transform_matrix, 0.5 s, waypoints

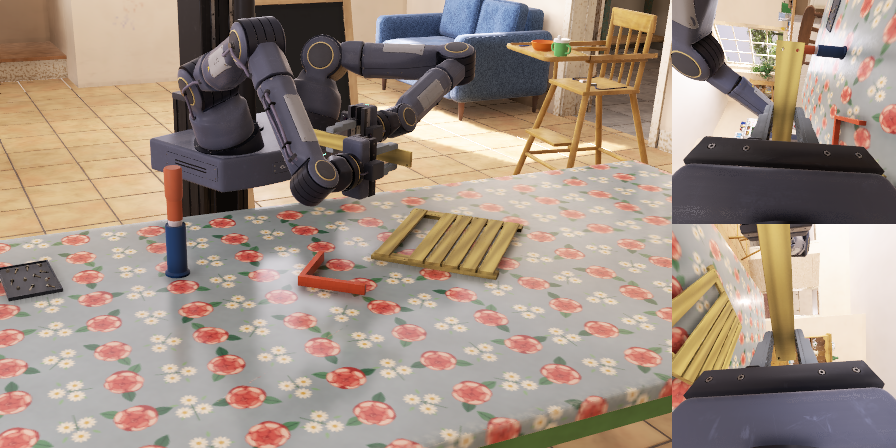R 566 -182 981, 0 100 0, -1 0 100, 31. L 402 -161 980, 0 -100 0, 1 0 -100, 31. Base. Camera 1514 -1470 1446, -60 72 -36, 76 65 2
right matrix: -1.000 -0.008 -0.005 0.566 -0.005 0.002 1.000 -0.182 -0.008 1.000 -0.002 0.981; gripper: 0.031
left matrix: -1.000 0.007 -0.001 0.402 0.001 0.000 -1.000 -0.161 -0.007 -1.000 0.000 0.980; gripper: 0.031
base: 0.000 0.000 0.000

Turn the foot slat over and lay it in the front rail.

right matrix: -1.000 -0.008 -0.002 0.566 -0.002 -0.001 1.000 -0.182 -0.008 1.000 0.001 0.980; gripper: 0.046
left matrix: -1.000 0.013 -0.004 0.401 0.004 0.000 -1.000 -0.160 -0.013 -1.000 0.000 0.980; gripper: 0.021
